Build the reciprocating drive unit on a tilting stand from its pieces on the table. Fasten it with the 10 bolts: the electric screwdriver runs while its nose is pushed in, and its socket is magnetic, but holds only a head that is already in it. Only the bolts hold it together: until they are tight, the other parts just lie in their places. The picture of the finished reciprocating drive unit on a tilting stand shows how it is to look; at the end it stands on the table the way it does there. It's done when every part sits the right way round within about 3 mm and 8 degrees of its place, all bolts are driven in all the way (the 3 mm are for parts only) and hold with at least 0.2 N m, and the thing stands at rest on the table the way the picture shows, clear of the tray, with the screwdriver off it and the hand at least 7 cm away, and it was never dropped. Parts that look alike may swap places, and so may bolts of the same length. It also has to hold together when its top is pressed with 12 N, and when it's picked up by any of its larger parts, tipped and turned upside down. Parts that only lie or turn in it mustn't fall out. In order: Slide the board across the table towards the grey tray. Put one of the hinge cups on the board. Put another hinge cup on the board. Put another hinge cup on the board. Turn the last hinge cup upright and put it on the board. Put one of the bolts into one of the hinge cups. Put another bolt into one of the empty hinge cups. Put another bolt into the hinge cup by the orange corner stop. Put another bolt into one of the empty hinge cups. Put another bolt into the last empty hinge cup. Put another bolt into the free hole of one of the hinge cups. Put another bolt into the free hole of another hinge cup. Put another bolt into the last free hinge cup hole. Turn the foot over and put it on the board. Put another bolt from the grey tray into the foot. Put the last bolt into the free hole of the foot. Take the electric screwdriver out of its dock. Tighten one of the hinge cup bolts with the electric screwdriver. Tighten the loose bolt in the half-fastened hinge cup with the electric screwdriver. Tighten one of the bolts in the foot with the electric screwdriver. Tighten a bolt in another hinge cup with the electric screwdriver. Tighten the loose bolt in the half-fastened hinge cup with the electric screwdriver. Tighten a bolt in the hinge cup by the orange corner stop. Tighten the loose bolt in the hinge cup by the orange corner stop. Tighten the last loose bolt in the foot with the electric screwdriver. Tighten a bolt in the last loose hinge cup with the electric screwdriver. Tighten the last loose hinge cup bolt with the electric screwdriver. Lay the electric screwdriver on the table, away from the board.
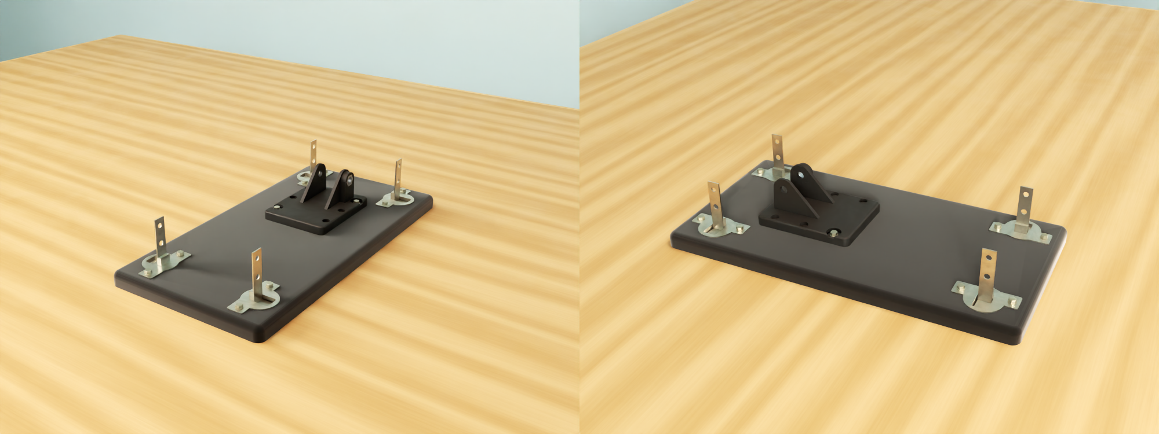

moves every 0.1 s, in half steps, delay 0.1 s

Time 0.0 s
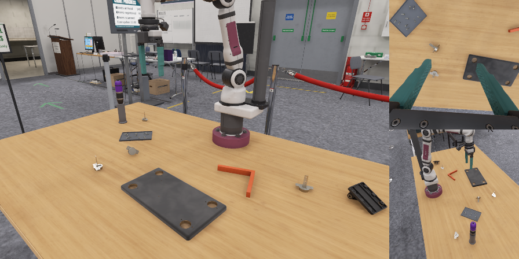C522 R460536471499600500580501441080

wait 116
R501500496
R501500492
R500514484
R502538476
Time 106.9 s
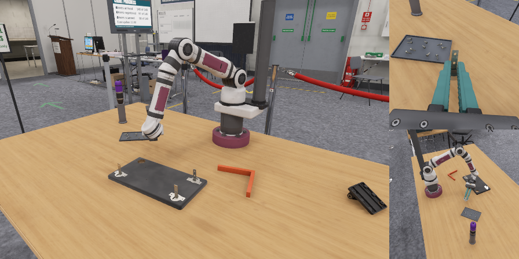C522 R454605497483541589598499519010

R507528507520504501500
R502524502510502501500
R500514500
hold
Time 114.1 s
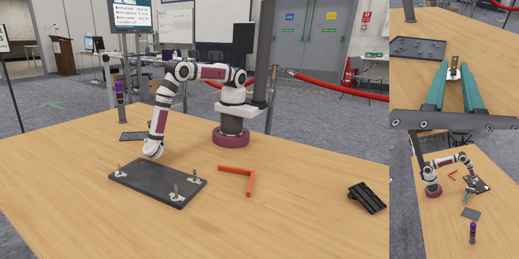C522 R455612498486527595599498515021

R500498498467490493500
R501498496463490491500
R501498496463490491500
R500500498465490491500
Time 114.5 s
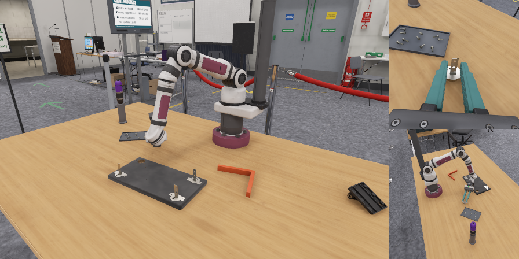C522 R455612498481547586597497523021

R498500498465490491500
R498498498465490491500
R500498498465490493500
R500498498465488493500
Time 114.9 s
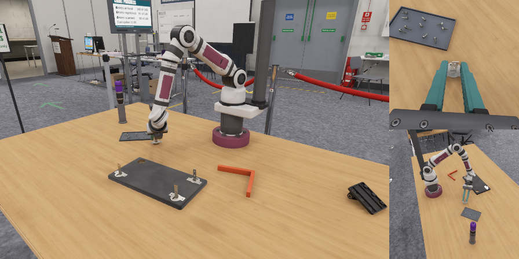C522 R455611497479569569595497532021

R500498498477492495500
R500498498490498497500
hold
R500500500500500500494
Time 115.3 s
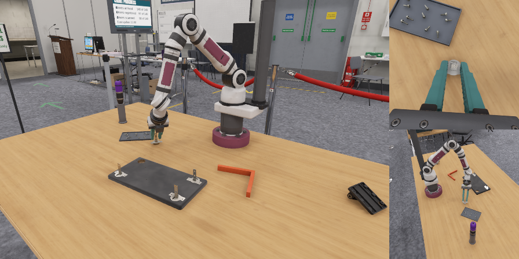C522 R456611497478581554593500537021

hold
hold
R500500500500500500495
hold
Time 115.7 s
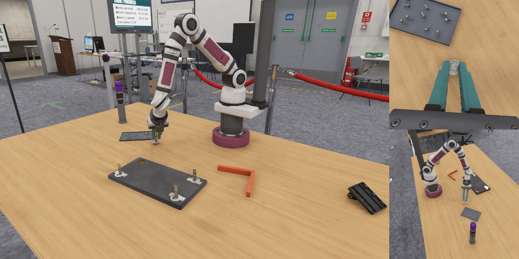C522 R456611497478581554593500537015

R500500500500500500497
hold
R500500500500500500497
hold
hold
R500500500500500500497
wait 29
R500488500
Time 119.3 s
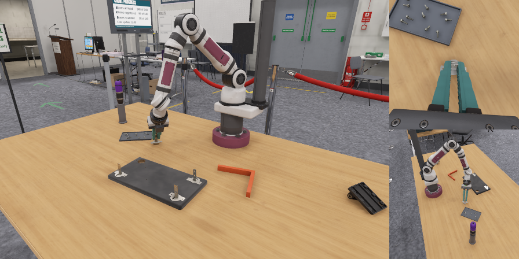C522 R456611497478581554593500537010

R500472498500502500500
R498464488500506500500
R495464477498512500500
R495472463496522499500
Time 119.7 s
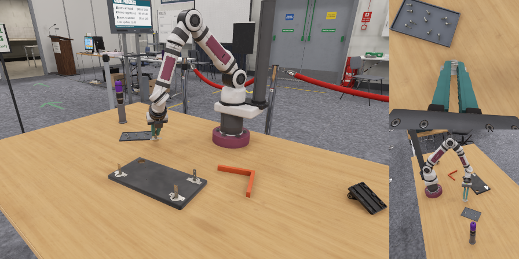C522 R455605495480581555594500534010

R495480455494530501500
R493486450492534501500
R493492448490534501500
R494496447492534501500
